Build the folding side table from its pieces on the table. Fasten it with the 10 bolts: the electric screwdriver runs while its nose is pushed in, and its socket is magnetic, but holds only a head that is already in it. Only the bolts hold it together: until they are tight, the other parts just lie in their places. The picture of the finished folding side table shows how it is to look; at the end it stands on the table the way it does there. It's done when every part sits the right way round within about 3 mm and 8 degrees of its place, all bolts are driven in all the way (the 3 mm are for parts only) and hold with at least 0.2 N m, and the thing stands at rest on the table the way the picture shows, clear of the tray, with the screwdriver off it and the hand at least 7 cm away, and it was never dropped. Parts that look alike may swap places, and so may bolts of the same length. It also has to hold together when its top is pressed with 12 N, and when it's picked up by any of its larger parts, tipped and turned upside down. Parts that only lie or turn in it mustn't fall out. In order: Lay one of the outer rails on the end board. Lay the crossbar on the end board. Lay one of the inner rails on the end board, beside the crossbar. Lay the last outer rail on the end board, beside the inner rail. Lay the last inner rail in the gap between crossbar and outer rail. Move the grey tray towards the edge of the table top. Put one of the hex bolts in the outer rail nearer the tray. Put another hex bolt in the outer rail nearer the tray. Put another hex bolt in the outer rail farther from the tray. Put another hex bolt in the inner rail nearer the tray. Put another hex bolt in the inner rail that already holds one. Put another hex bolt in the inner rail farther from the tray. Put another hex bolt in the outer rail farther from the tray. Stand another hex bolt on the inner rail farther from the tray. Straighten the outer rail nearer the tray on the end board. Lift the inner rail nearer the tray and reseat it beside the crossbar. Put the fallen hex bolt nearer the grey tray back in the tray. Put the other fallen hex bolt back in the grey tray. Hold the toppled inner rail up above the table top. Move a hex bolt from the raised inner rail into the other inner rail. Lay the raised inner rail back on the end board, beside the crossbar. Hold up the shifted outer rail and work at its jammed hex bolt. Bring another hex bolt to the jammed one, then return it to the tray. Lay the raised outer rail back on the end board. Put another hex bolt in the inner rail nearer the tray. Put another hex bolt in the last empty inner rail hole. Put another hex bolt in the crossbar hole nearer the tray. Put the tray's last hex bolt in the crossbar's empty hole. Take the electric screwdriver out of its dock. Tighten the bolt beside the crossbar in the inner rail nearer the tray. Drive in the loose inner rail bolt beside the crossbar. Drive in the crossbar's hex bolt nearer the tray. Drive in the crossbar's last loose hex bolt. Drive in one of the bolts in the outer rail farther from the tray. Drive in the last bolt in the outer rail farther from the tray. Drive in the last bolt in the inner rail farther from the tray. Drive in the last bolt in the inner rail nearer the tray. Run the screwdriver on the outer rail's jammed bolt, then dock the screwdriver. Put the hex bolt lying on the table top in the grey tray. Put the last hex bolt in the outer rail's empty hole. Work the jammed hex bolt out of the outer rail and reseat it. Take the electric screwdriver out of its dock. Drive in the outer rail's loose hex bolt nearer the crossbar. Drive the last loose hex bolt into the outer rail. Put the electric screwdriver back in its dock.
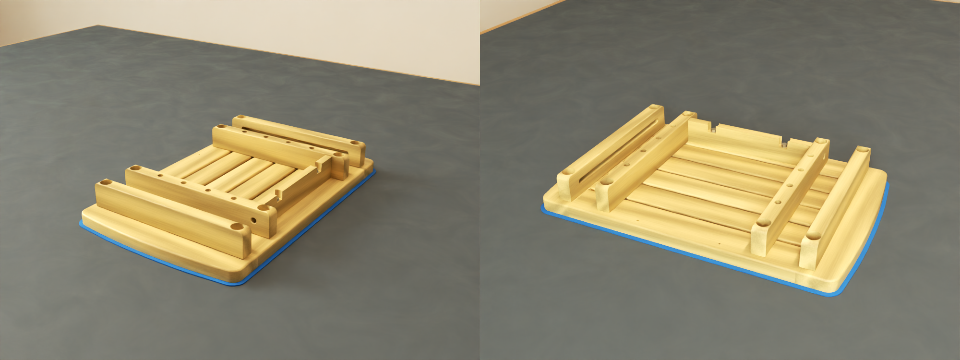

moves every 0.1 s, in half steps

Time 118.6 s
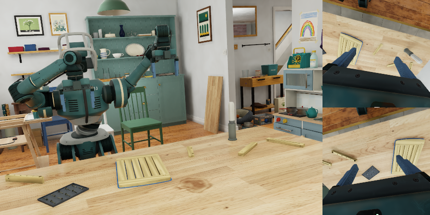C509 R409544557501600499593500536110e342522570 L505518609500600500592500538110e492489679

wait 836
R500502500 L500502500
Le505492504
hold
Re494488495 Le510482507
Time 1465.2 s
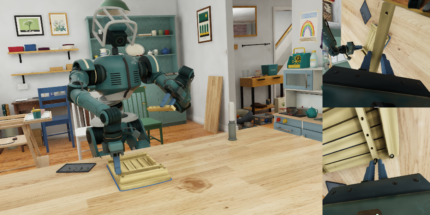C509 R453599508501600504528503404011e407526563 L500555586444571458557570542027e527564666

hold
hold
hold
hold
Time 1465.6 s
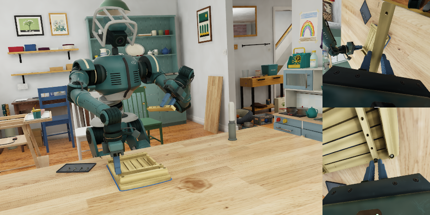C509 R453599508501600504528503404011e407526563 L500555586444571458557570542027e527564666

hold
hold
hold
hold
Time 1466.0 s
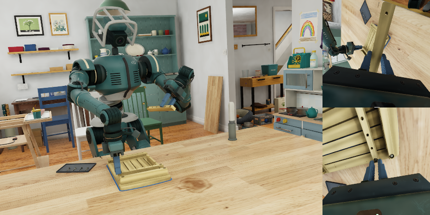C509 R453599508501600504528503404011e407526563 L500555586444571458557570542027e527564666

hold
hold
hold
hold
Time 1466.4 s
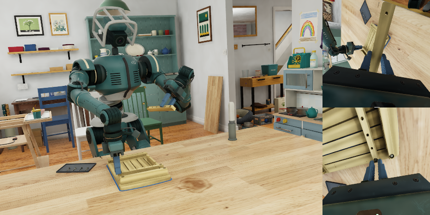C509 R453599508501600504528503404011e407526563 L500555586444571458557570542027e527564666

hold
hold
hold
hold
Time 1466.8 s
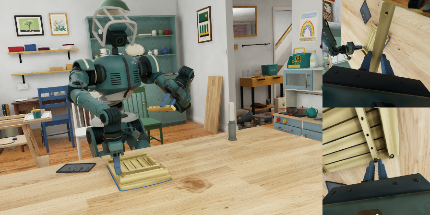C509 R453599508501600504528503404011e407526563 L500555586444571458557570542027e527564666

hold
hold
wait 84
R500498500
R500486500
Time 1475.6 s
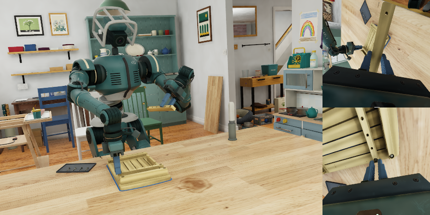C509 R453599508501600504528503404011e407526563 L500555586444571458557570542027e527564666

R500468500500498500500
R504448508502490497500
R508434519503482492527
R513430535505468486500
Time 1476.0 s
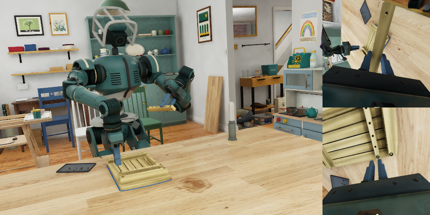C509 R453589510503600505535504406011e402521561 L500555586443571458557570542027e527564666

R518434552506458482500
R523442563506452479500
R524446568505448476500
R527446573505446474500
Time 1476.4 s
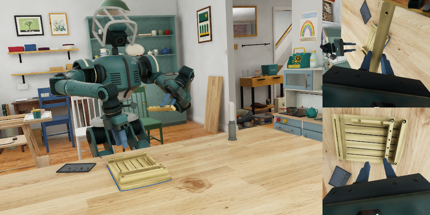C509 R458576522515598512565499424038e389516560 L500555586443571458557570542027e527564666

R529446575505448474500
R530448573502448474500
R530452573499448472500
R529456575497450470500
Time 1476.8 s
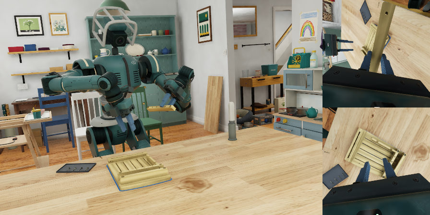C509 R464565538528594520587484454038e382515561 L500555586443571458557570542027e527564666

R529460575496452469500
R529460575494452468500e478498503
R531460579493452467500 Le500500500
R530460580490454467500
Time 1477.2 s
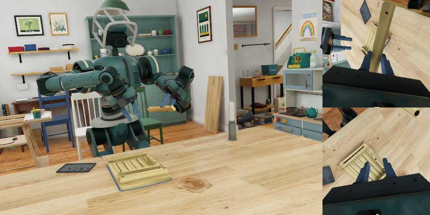C509 R470556554540587528592462489038e377515561 L500555586444571458557570542027e527564666

R530462580488456466500
R528470579488456466500
R532468577488458463500
R535470579487462465500
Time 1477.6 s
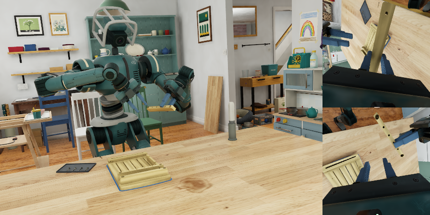C509 R476549572551578536577440522038e375517562 L500555586444571458557570542027e527564666

R536474578487466470500
R536484572490476477500
R533496563495484484500
R526504545497492490500
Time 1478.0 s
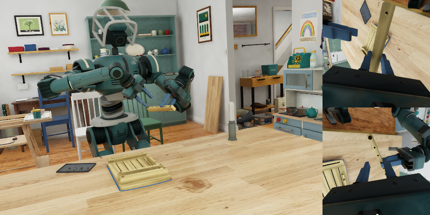C509 R483545586557572540560430539038e379519561 L500555586444571458557570542027e527564666

R518510526
R509508512
hold
hold
hold
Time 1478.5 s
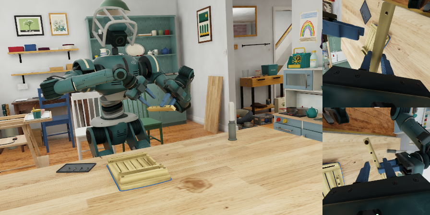C509 R486546591558571541558429541038e381520561 L500555586444571458557570542027e527564666

R500500500
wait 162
R502502501
R505512504495494496500
R511524508492486491500
R518536516492484491500
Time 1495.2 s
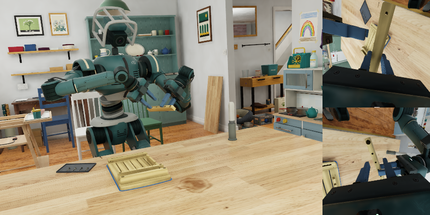C509 R487549592558570541553429546038e382522561 L500555586444571458557570542027e527564666

R523544520493488492500
R522536517495494494500
R516524512
R508510506500500500500
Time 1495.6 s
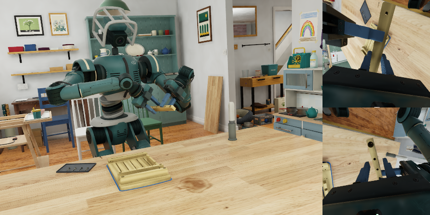C509 R492557595559569542547428551038e386526562 L500555586444571458557570542027e527564666

hold
hold
R500500500500500500462
hold
hold
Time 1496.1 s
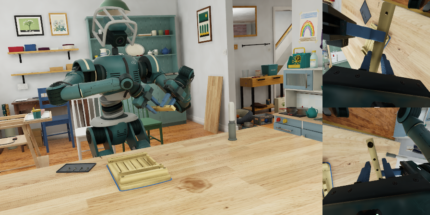C509 R492557596559569542548428551029e386526562 L500555586444571458557570542027e527564666

hold
hold
hold
hold
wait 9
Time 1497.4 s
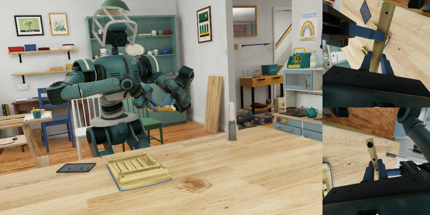C509 R492557596559569542547428551012e386526562 L500555586444571458557570542027e527564666

L500500500500500500521
hold
hold
hold
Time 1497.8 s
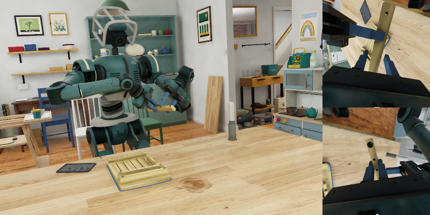C509 R492557596558569542548428551012e386526562 L500555586444571458557570542048e527564666

L502498501
L506490505e515492504
L516480512e532480511
L527466523e550468520
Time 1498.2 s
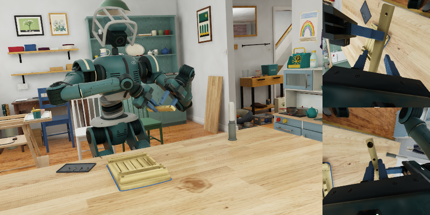C509 R492557595559569542548428551012e386526562 L501553586444571458557570542048e530562668

L539452535e556462525
R496504495501504506500 L541454551e560466543
R492508487506510512500 L538466569e554478558
R487514478510520520500 L532474580e552480574
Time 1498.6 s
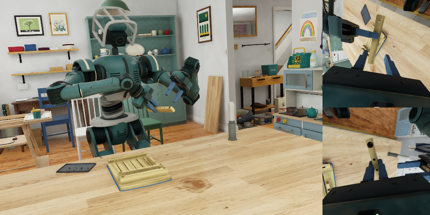C509 R492557595558570542550429550012e386526561 L509544596444571458557570542048e542555677

R480520470511530528500 L528478582
R478522463512536534500 L527482583e529490575
R477524460513538535500 L527484586e528486582
R477526460512540534500 L525484582e529476587
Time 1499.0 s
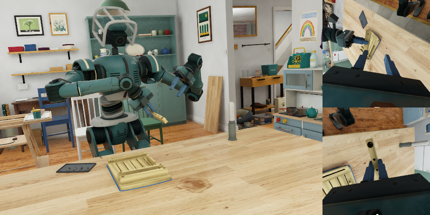C509 R487562587549580535577441525012e386523561 L516539616444571457557570542048e550552694

R476526462510542533500 L520486573
R475526461510544533500 L515490556
R475528461509544532500 L511494538
R475530461507544530500 L507496520
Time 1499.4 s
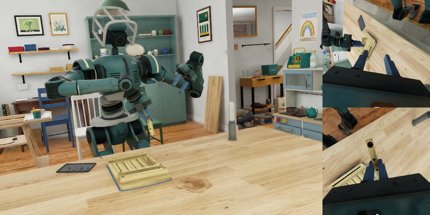C509 R482568578539588527592462494012e386520561 L519537629444571458557570542048e552549707

R473528462505546529500
R475528463504546528500
R478528463502546527500
R478530463501548526500
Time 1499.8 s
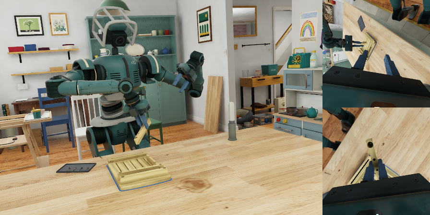C509 R476574570527594519590482461012e387519560 L520537629444571458557570542048e552549708

R479532464499550524500e511490498
R478532466499548524500
R478532466497550523500
R477536467496550522500
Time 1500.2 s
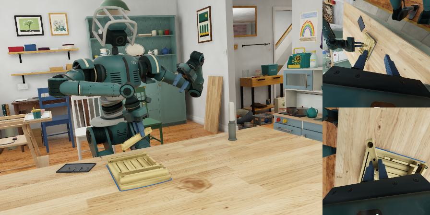C509 R472581563515598510572496430012e389518560 L520537629444571458557570542048e552548708

R479536469494550521500
R481536473491546518500
R482536474491544516500
R486538479493534512500
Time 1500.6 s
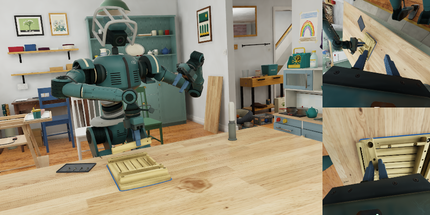C509 R467589557504600502543500410012e392520560 L520537629444571458557570542048e552548708

R491538486496522509500
R494530491496512505500
R498522496
R500512497
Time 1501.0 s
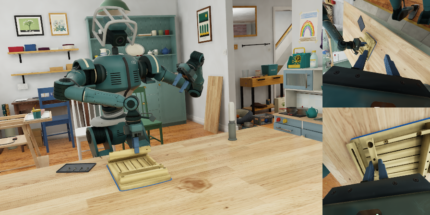C509 R466596554499600499533499406012e394522561 L520537629444571458557570542048e552548708

hold
hold
hold
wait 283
R499500502
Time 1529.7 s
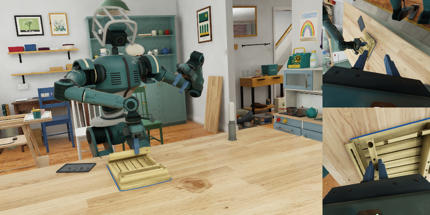C509 R466596554500600499533499406012e394522561 L520537629444571458557570542048e552548708

R498502503502500501500
R500504503
R502508501
R500510500
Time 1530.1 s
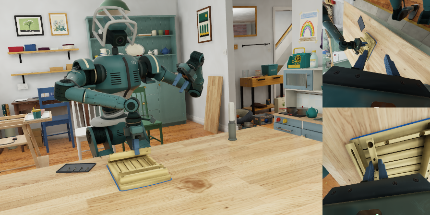C509 R466598555499600500533500406012e394523561 L520537629444571458557570542048e552548708

R498512499
R500512500
R502510501
R502510501
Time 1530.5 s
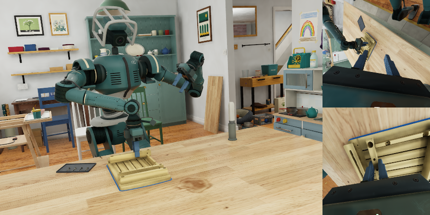C509 R466600555499600500533500406012e395524561 L520537629444571458557570542048e552548708

R500512500
R500512500
R500510500
R501508498
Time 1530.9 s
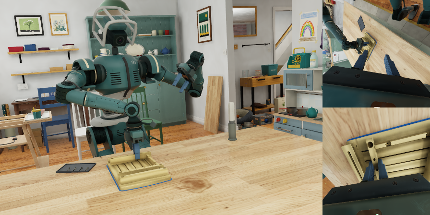C509 R466602555499600500533500406012e395525561 L520537629444571458557570542048e552548708

R501506498
R501506498
hold
R500504500
